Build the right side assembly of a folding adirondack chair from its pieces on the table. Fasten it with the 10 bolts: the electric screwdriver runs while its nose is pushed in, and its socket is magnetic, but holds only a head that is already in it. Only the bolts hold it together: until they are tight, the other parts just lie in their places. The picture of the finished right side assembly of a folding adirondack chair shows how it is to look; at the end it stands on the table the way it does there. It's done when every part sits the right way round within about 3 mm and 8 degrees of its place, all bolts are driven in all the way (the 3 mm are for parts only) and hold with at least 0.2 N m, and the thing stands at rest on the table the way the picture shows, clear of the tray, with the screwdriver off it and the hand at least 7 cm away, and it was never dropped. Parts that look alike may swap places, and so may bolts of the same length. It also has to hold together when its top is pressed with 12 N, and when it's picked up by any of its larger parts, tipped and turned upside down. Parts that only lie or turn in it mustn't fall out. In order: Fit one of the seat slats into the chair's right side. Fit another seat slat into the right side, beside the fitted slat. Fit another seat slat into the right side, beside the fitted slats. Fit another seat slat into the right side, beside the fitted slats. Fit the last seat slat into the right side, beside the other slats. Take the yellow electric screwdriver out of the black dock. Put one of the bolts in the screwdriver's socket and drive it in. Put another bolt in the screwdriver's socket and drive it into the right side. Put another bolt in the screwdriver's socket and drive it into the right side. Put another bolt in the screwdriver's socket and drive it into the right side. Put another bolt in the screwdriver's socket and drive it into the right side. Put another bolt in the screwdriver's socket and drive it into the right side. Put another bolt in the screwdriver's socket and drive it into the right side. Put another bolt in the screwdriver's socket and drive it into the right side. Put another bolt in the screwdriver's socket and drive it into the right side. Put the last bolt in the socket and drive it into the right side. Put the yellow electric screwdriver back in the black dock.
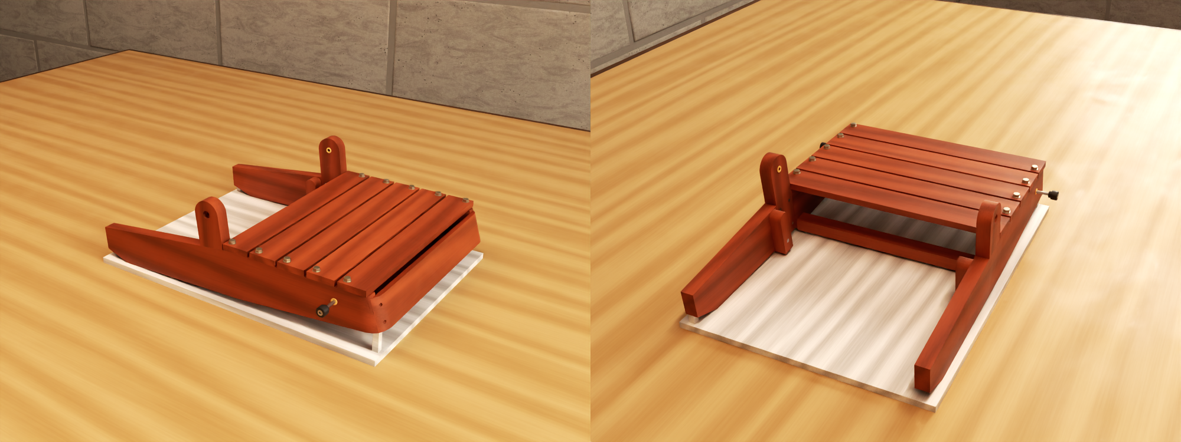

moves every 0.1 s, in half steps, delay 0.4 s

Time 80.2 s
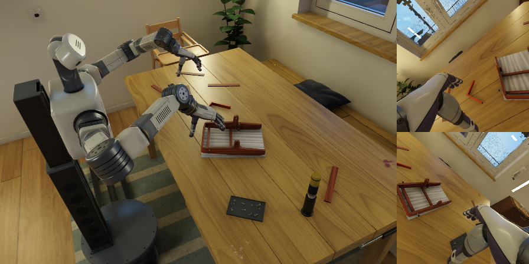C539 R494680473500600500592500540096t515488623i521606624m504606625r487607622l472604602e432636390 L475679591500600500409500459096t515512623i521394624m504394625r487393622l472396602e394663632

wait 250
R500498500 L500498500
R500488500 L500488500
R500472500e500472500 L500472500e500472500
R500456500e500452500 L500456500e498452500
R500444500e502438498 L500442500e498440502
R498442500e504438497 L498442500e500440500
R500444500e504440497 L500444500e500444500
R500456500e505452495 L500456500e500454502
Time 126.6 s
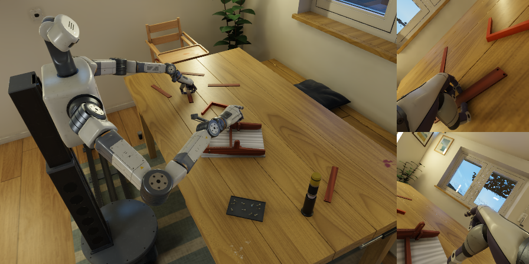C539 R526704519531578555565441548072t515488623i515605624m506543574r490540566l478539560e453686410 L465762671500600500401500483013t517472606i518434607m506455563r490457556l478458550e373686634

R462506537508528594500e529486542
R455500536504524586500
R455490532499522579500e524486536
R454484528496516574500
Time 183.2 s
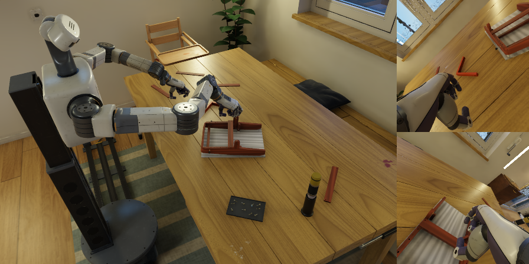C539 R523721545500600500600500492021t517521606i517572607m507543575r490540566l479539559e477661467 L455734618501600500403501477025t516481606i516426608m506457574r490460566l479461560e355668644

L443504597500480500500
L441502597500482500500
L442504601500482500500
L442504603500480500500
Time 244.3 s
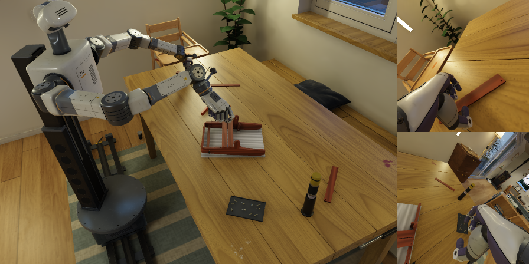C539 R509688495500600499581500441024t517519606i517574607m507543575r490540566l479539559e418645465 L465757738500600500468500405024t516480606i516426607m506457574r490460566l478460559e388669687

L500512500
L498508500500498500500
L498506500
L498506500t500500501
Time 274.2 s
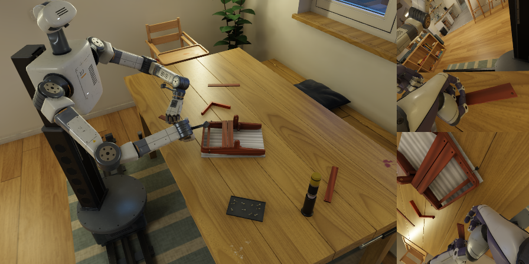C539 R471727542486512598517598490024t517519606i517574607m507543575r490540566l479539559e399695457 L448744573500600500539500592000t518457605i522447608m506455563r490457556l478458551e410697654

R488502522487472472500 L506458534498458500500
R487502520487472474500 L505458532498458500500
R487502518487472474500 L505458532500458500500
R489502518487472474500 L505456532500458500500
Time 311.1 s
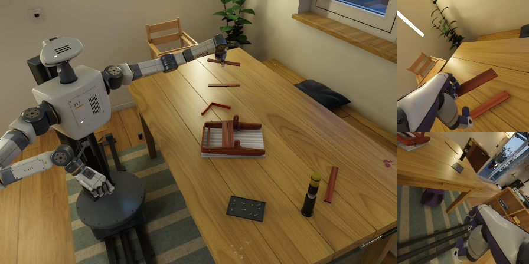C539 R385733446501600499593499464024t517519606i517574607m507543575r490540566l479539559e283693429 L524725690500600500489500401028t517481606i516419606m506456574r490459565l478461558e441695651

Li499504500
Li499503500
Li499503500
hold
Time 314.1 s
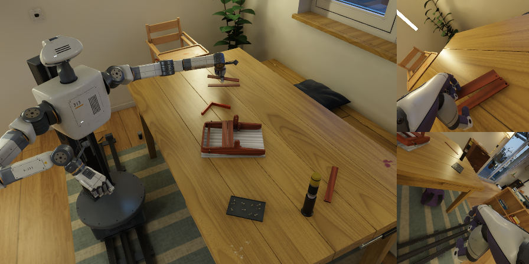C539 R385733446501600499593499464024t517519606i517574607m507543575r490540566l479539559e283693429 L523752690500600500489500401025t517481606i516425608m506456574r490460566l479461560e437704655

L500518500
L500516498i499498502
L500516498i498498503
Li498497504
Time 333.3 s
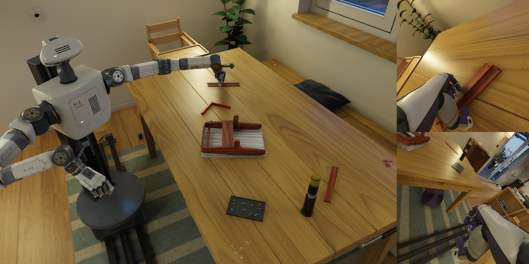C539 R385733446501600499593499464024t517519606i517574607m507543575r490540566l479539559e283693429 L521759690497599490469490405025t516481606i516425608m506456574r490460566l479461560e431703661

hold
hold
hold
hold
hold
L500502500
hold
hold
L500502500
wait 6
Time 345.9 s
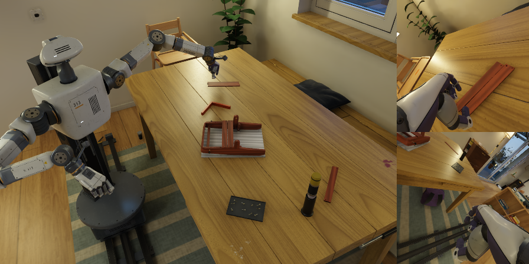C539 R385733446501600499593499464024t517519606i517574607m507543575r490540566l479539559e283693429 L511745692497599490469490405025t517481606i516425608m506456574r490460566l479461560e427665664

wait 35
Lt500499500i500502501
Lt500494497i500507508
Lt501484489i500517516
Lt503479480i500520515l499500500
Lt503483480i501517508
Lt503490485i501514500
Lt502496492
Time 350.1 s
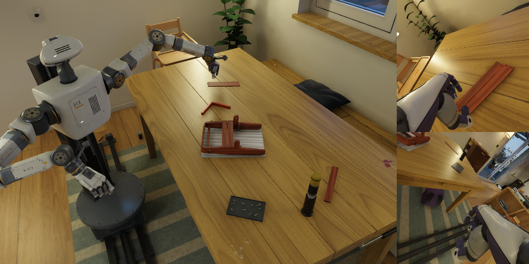C539 R385733446501600499593499464024t517519606i517574607m507543575r490540566l479539559e283693429 L511745692497599490469490405020t517477605i516429614m506456574r490460566l479461560e427665664

Lt501498496i501505499
hold
hold
hold
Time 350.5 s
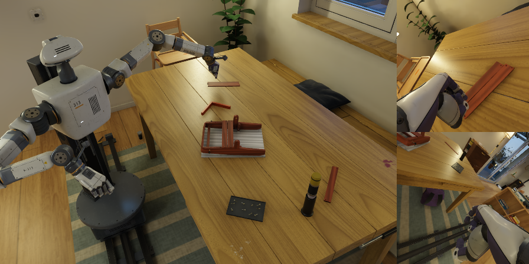C539 R385733446501600499593499464024t517519606i517574607m507543575r490540566l479539559e283693429 L511745692497599490469490405000t520457583i517449625m506456574r490460566l478461560e427665664

L500494500
L500486500
L500472500
L502462500
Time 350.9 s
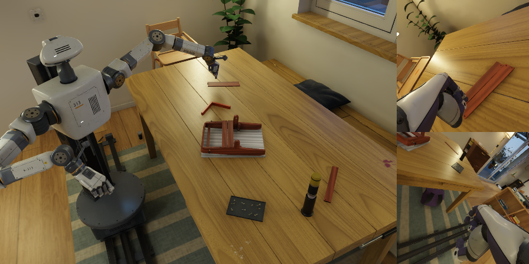C539 R385733446501600499593499464024t517519606i517574607m507543575r490540566l479539559e283693429 L511745692497599490469490405000t521456581i517453624m506456574r490460566l478461560e427665664

L510456498502502500500e500478490
L516458497504502499500
L513472496
L506488499
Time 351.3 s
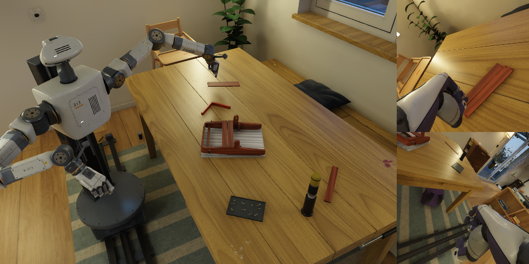C539 R385733446501600499593499464024t517519606i517574607m507543575r490540566l479539559e283693429 L511742692497599490469490405000t521456581i518453624m506456574r490460566l478461560e426663664

hold
hold
hold
hold
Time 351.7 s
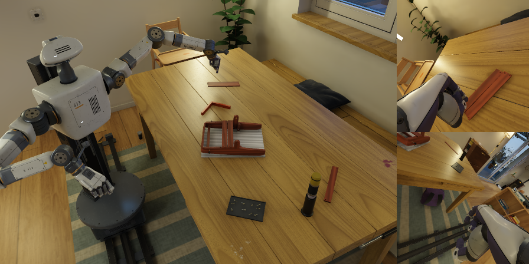C539 R385733446501600499593499464024t517519606i517574607m507543575r490540566l479539559e283693429 L513735692497600492468491406000t521456580i518453624m506456574r490460566l478461560e427660662

hold
L502500500500502500500
L506500499500506500500e497514509
L512500498502508500500e494530515
L518500497504510499500e493544521
L522498498506512497500e495554521
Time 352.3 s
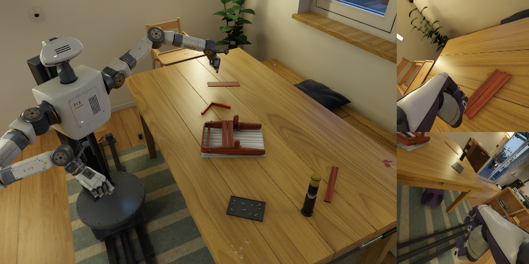C539 R385733446501600499593499464024t517519606i517574607m507543575r490540566l479539559e283693429 L513735692497600492468491406000t521456580i518453624m506456574r490460566l478461560e427660662

L526494500506512497500e497564519
L526494500507510495500e500576514
L526490500507506495500e505580507
L524492500507502495500
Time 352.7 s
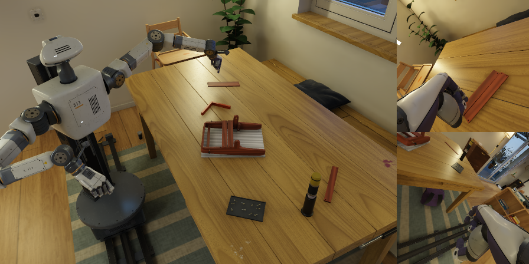C539 R385733446501600499593499464024t517519606i517574607m507543575r490540566l479539559e283693429 L516735691497600494463493407000t521456580i518453624m506456574r490460566l478461560e426665665

L523488502505498495500
L514496502506496497500
L512498498504494499500e522568474
L507500495502492502500e525560469
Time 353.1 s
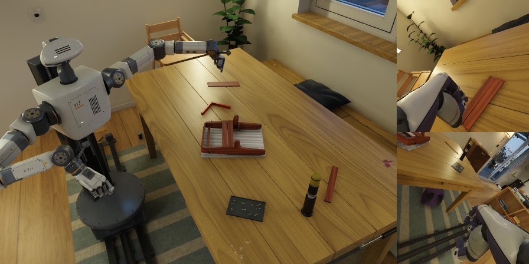C539 R385733446501600499593499464024t517519606i517574607m507543575r490540566l479539559e283693429 L521733692500600498457498410000t521456580i518453624m506456574r490460566l478461560e426680668

L505504491498492502500e523552468
L501504492500494502500e518534473
L499504494500496502500
L499504496e508514488
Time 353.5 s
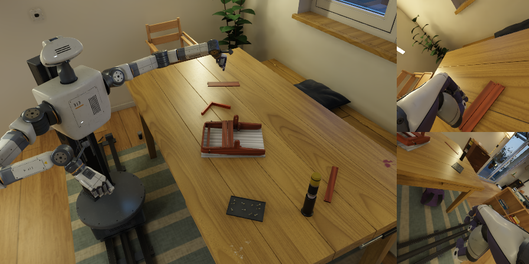C539 R385733446501600499593499464024t517519606i517574607m507543575r490540566l479539559e283693429 L524732692502600501460501408000t521456580i518453624m506456574r490460566l478461560e429694665

L500502498
hold
hold
hold
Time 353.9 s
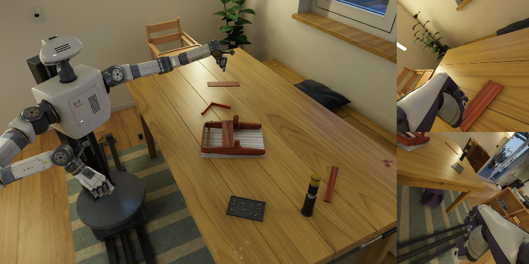C539 R385733446501600499593499464024t517519606i517574607m507543575r490540566l479539559e283692429 L524732690500600500463500407000t521456580i518453624m506456574r490460566l478461560e433702659

hold
hold
hold
hold
hold
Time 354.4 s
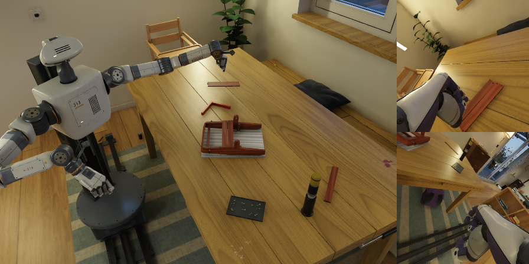C539 R385733446501600499593499464024t517519606i517574607m507543575r490540566l479539559e283693429 L524732690500600500464500407000t521456580i518453624m506456574r490460566l478461560e434703659

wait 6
L500504500
L498512500
L500524500
L502542500
L502556500
L502564500
L500560500
L500554498
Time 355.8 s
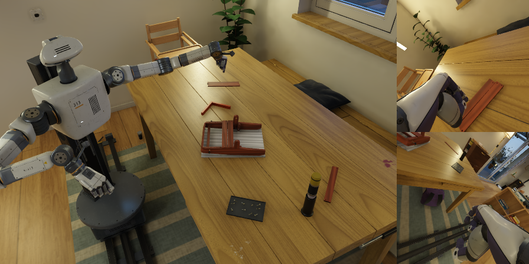C539 R385733446501600499593499464024t517519606i517574607m507543575r490540566l479539559e283693429 L524734690500600500464500407000t521456580i518453624m506456574r490460566l478461560e433704659

L498542498
L498526500
L498516500
L500512500
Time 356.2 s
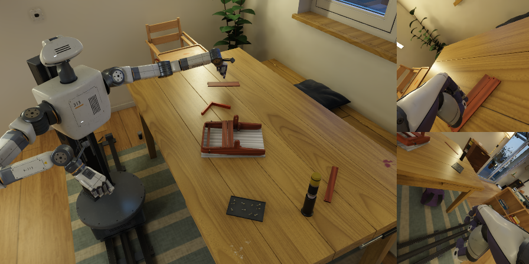C539 R385733446501600499593499464024t517519606i517574607m507543575r490540566l479539559e283693429 L524746690500600500463500407000t521456580i518453624m506456574r490460566l478461560e432708658

L500512500
L500512500
L500510502
L500506502
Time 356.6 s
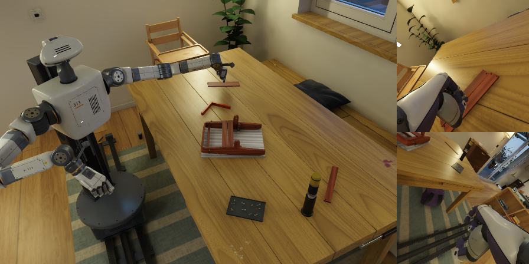C539 R385733446501600499593499464024t517519606i517574607m507543575r490540566l479539559e283693429 L524752690500600500464500407000t521456580i518453624m506456574r490460566l478461560e431711658

L500504500
hold
hold
hold
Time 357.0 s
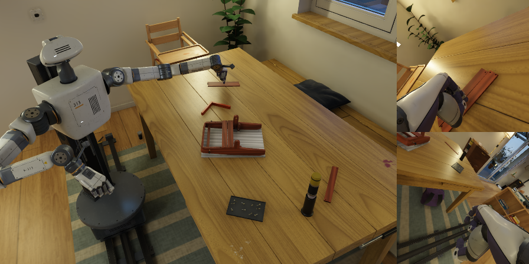C539 R385733446501600499593499464024t517519606i517574607m507543575r490540566l479539559e283693429 L524755690500600500464500407000t521456580i518453624m506456574r490460566l478461560e431712657

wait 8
L500504500
hold
hold
hold
hold
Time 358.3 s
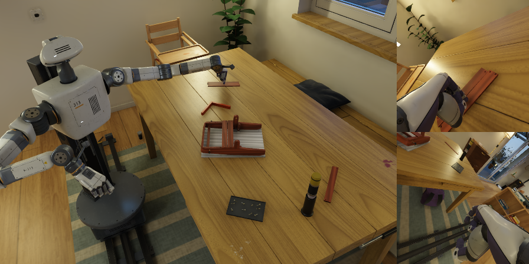C539 R385733446501600499593499464024t517519606i517574607m507543575r490540566l479539559e283693429 L524755690500600500464500407000t521456580i518453624m506456574r490460566l478461560e431712657

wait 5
L502502500
L502504500
L500506500
L500504500
hold
L500504500
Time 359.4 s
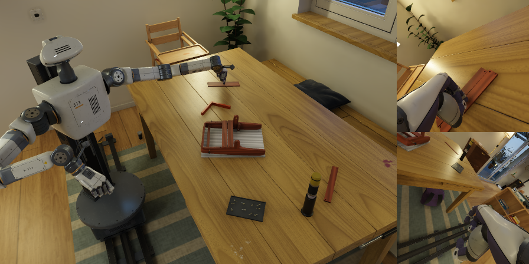C539 R385733446501600499593499464024t517519606i517574607m507543575r490540566l479539559e283693429 L524756690500600500464500407000t521456580i518453624m506456574r490460566l478461560e432712657

Li499498501
hold
hold
hold
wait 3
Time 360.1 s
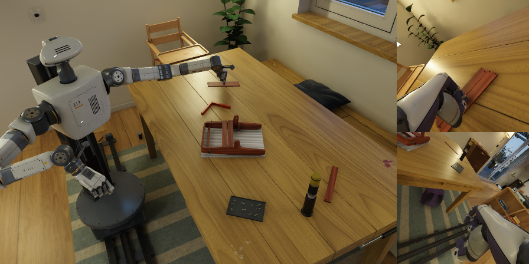C539 R385733446501600499593499464024t517519606i517574607m507543575r490540566l479539559e283693429 L524756690501600500463501407000t521456580i517453624m506456574r490460566l478461560e432713657

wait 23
Li500499500
hold
Li500501499
Li500499500
Li500501500
Li500502500
hold
L500504498i501504498
Li500501499
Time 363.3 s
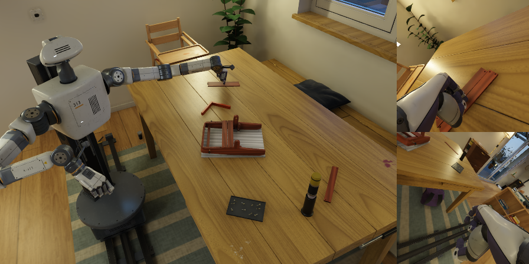C539 R385733446501600499593499464024t517519606i517574607m507543575r490540566l479539559e283693429 L524756690500600500464501407000t521456580i517453624m506456574r490460566l478461560e432713657

L499504494
L499502494i500501500
L499502492i500501500
L501504492i500503499
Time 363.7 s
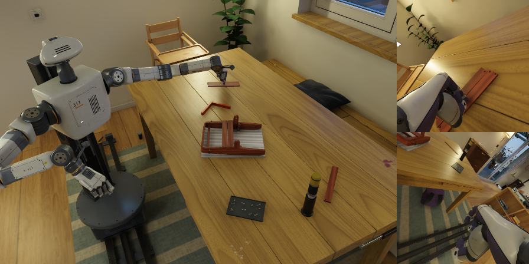C539 R385733446501600499593499464024t517519606i517574607m507543575r490540566l479539559e283693429 L524756690500600500464501407000t521456580i518455624m506456574r490460566l478461560e432713657

L500504490
L498504488
L498504490
Li501504498
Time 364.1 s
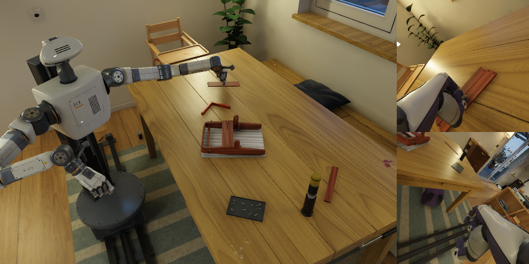C539 R385733446501600499593499464024t517519606i517574607m507543575r490540566l479539559e283693429 L524756689500600500464501407000t521456580i518455623m506456574r490460566l478461560e431713657

hold
hold
hold
hold
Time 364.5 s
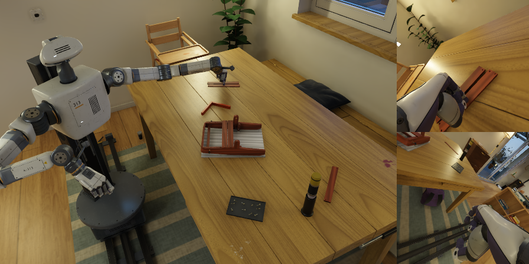C539 R385733446501600499593499464024t517519606i517574607m507543575r490540566l479539559e283693429 L524756688500600501464501407000t521456580i518455623m506456574r490460566l478461560e431713657

Li500501500
hold
hold
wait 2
Li500499500
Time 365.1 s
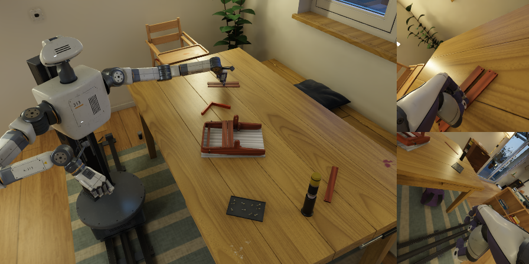C539 R385733446501600499593499464024t517519606i517574607m507543575r490540566l479539559e283693429 L524756687500600500463500407000t521456580i519459622m506456574r490460566l478461560e431714657

hold
Li499498501
Li499498501
hold
L500502500i499498501
Li499497501
hold
Li499497500
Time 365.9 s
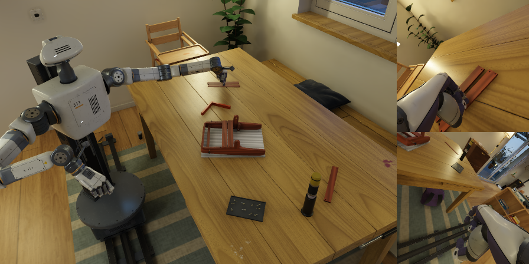C539 R385733446501600499593499464024t517519606i517574607m507543575r490540566l479539559e283693429 L524756687500600500464500407000t521456580i518458622m506456574r490460566l478461560e431714657

Li499495501
Li498494502
L500502498i498493502
L499502496
L499504492i499496501
L498504488i499496501
L499504482i498495501
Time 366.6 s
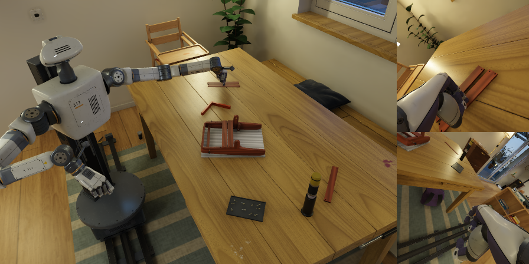C539 R385733446501600499593499464024t517519606i517574607m507543575r490540566l479539559e283693429 L524756687500600500463500407000t521456580i518455623m506456574r490460566l478461560e431714657

L499504480i498495501
L498504478
L498506478
L499504480
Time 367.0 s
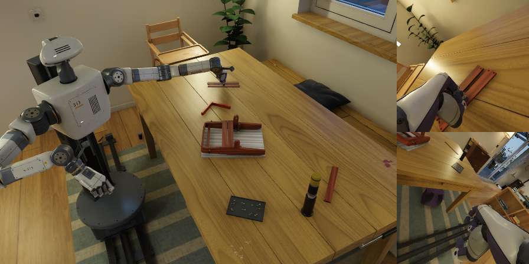C539 R385733446501600499593499464024t517519606i517574607m507543575r490540566l479539559e283693429 L523756686501600501464501407000t521456580i517452624m506456574r490460566l478461560e430714658

L499504480
L499504482i499497501
L497500482i499500500
L497498482i500501500
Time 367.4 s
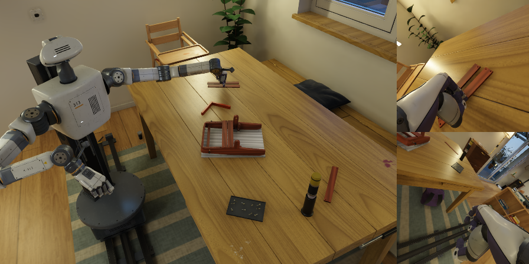C539 R385733446501600499593499464024t517519606i517574607m507543575r490540566l479539559e283693429 L523756682501600501464501407000t521456580i517450625m506456574r490460566l478461560e430715658

L497500484
L500500488
L501502492
Le502494502
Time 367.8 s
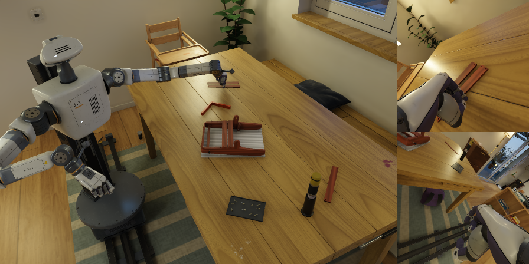C539 R385733446501600499593499464024t517519606i517574607m507543575r490540566l479539559e283693429 L522757678500600500464501407000t521456580i517450625m506456574r490460566l478461560e430716657

hold
hold
hold
hold
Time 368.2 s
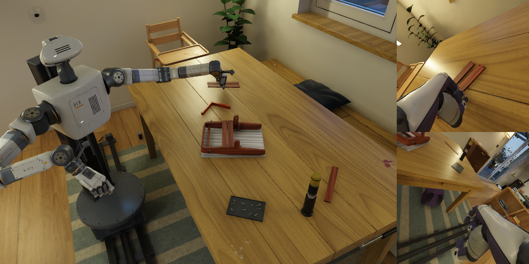C539 R385733446501600499593499464024t517519606i517574607m507543575r490540566l479539559e283693429 L522757676500600500463500407000t521456580i517453624m506456574r490460566l478461560e430717657

hold
L500498500
L500496500
L500492500500498500500
L500486500
L500476500500494500500
L500464498500486500500
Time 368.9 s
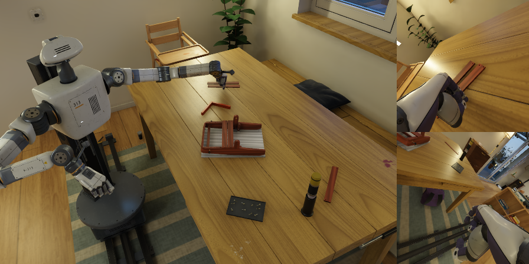C539 R385733446501600499593499464024t517519606i517574607m507543575r490540566l479539559e283692429 L522757676500600500464500407000t521456580i517453624m506456574r490460566l478461560e430716657

L502454498500476500500
L502448498500470500500
L500448498500468500500
L498460498500476500500
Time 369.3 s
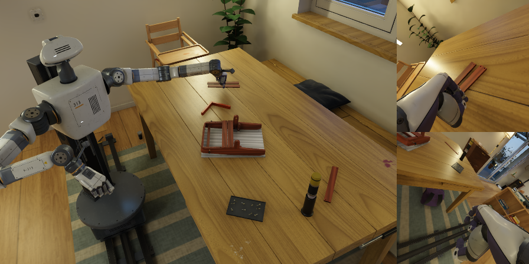C539 R385733446501600499593499464024t517519606i517574607m507543575r490540566l479539559e283692429 L522754676500600500465500406000t521456580i517453624m506456574r490460566l478461560e430715657

L498476498500484502500
L500490500
hold
hold
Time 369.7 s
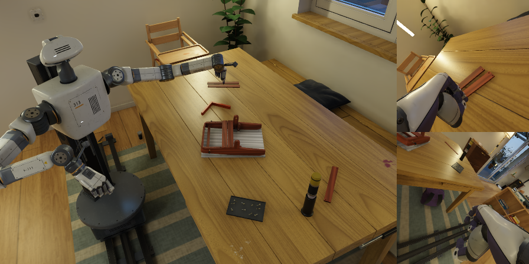C539 R385733446501600499593499464024t517519606i517574607m507543575r490540566l479539559e283692429 L523744675500600500483500401000t521456580i517453624m506456574r490460566l478461560e436711653

hold
hold
hold
hold
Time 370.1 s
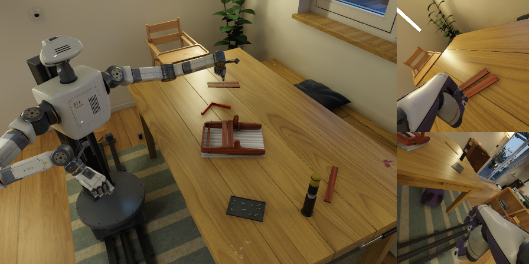C539 R385733446501600499593499464024t517519606i517574607m507543575r490540566l479539559e283692429 L522741675500600500491500400000t521456580i517453624m506456574r490460566l478461560e438710651

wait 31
L501502504500502500500
L502508510500504500500
L502516522500506500500
L502526536500510500500
L504534548500514500500
L505536552500516498500
L504534550500516498500
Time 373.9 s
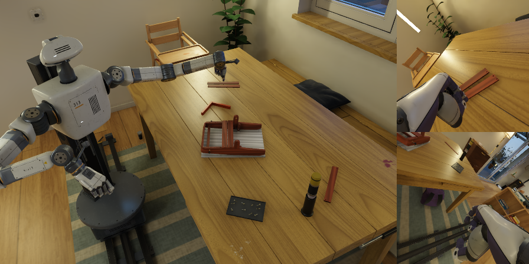C539 R385733446501600499593499464024t517519606i517574607m507543575r490540566l479539559e283692429 L523742676500600500489500401000t521456580i517453624m506456574r490460566l478461560e438710651

L503530544500514500500
L504526534500512500500
L502522522
L500516510
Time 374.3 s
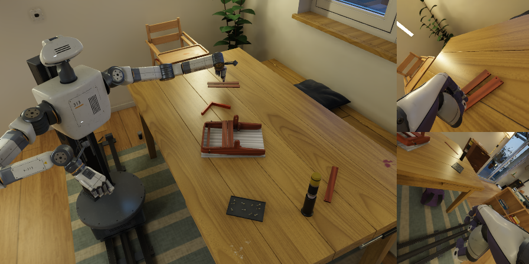C539 R385733446501600499593499464024t517519606i517574607m507543575r490540566l479539559e283692429 L523749686500600500479500402000t521456580i517453624m506456574r490460566l478461560e435710654

L500512502
L500510498
L500510498
L500506500500502500500
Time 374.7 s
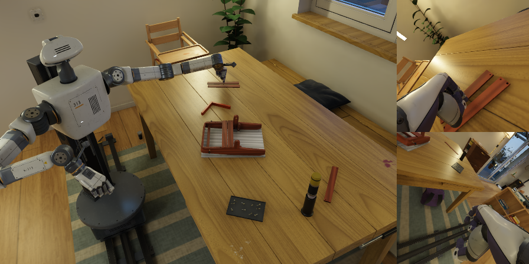C539 R385733446501600499593499464024t517519606i517574607m507543575r490540566l479539559e283692429 L524754692500600500473500404000t521456580i517453624m506456574r490460566l478461560e434711655

hold
hold
hold
hold
